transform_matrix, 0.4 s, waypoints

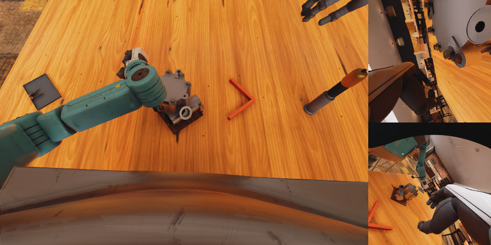R 535 -298 309, 15 40 -90, -22 90 37, 48, tips 15 16 124, 21 78 125, 4 79 125. L 487 210 170, 26 80 -54, -96 27 -6, 4, tips 17 -33 107, 18 -61 108, 6 -43 72. Base. Head 3 66. Camera 122 3 594, 40 2 -92, 4 -100 0
right matrix: -0.965 -0.220 0.145 0.535 -0.146 0.904 0.402 -0.298 -0.220 0.367 -0.904 0.309; gripper: 0.048; thumb: 0.015 0.016 0.124; index: 0.021 0.078 0.125; middle: 0.004 0.079 0.125
left matrix: -0.093 -0.961 0.259 0.487 -0.535 0.267 0.801 0.210 -0.840 -0.064 -0.539 0.170; gripper: 0.004; thumb: 0.017 -0.033 0.107; index: 0.018 -0.061 0.108; middle: 0.006 -0.043 0.072
base: 0.000 0.000 0.000
head: 0.044 1.159

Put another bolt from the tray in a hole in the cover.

right matrix: -0.965 -0.220 0.144 0.535 -0.146 0.904 0.402 -0.298 -0.219 0.366 -0.904 0.309; thumb: 0.015 0.015 0.124
left matrix: 0.116 -0.993 -0.025 0.484 -0.750 -0.104 0.654 0.322 -0.651 -0.057 -0.756 0.149; gripper: 0.005; thumb: 0.017 -0.032 0.107; middle: 0.006 -0.043 0.074
